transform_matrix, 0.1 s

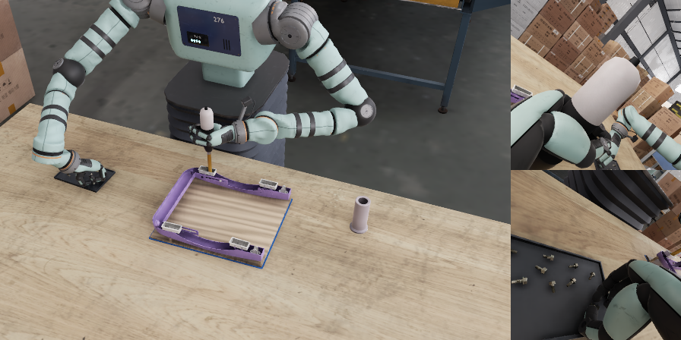R 460 -215 0, -3 -4 -100, -75 66 0, 1, tips 15 29 90, 15 49 91, 5 36 62. L 337 49 184, 0 -100 1, -100 0 4, 0, tips 13 -31 102, 17 -37 103, 3 -36 101. Base. Camera 1477 688 1132, -71 -28 -64, -37 93 1
right matrix: -0.664 -0.747 -0.033 0.460 -0.746 0.664 -0.040 -0.215 0.052 -0.002 -0.999 0.000; gripper: 0.001; thumb: 0.015 0.029 0.090; index: 0.015 0.049 0.091; middle: 0.005 0.036 0.062
left matrix: 0.035 -0.999 0.004 0.337 0.011 -0.004 -1.000 0.049 0.999 0.035 0.011 0.184; gripper: 0.000; thumb: 0.013 -0.031 0.102; index: 0.017 -0.037 0.103; middle: 0.003 -0.036 0.101
base: 0.000 0.000 0.000

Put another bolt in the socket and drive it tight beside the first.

right matrix: -0.664 -0.747 -0.034 0.460 -0.746 0.665 -0.041 -0.215 0.053 -0.002 -0.999 -0.002; gripper: 0.000; thumb: 0.015 0.033 0.091; index: 0.015 0.045 0.092
left matrix: 0.035 -0.999 0.004 0.337 0.017 -0.004 -1.000 0.049 0.999 0.035 0.017 0.184; thumb: 0.020 -0.047 0.096; index: 0.014 -0.015 0.088; middle: 0.004 -0.035 0.101
